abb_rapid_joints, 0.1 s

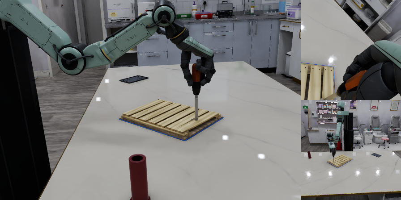R joints -48 40 81 15 -88 -24, 499 561 170, 0 -4 -100, 26 96 -4, 18, tips 19 37 148, 31 73 149, 6 76 149, -14 51 67. Torso joints 599. Base. Camera 1287 -96 445, -82 48 -32, 52 85 -5
MoveAbsJ [-47.7,39.7,80.6,14.7,-88.3,-23.5], vmax, fine, tool0;
g_MoveTo 18.4;
Set_thumb [18.5,37.0,148.2];
Set_index [30.8,73.0,149.2];
Set_middle [6.2,76.1,149.0];
Set_ring [-14.1,51.4,67.4];
Set_torso [599.3];
Set_base [0.0,0.0,0.0];

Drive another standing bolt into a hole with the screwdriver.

MoveAbsJ [-47.7,39.6,80.9,14.7,-88.4,-23.5], vmax, fine, tool0;
g_MoveTo 3.2;
Set_thumb [25.0,74.2,133.1];
Set_index [27.1,52.5,141.2];
Set_middle [6.8,55.4,138.9];
Set_ring [-14.2,51.5,67.4];
Set_base [0.2,0.0,0.0];
